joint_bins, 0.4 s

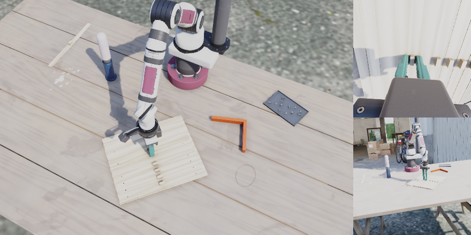R joints -7 43 105 -9 37 -140, 396 50 23, 0 0 -100, 68 74 0, 16. Camera 862 392 1091, -49 -25 -83, -46 89 0

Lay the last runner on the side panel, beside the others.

135 111 128 122 147 127 50
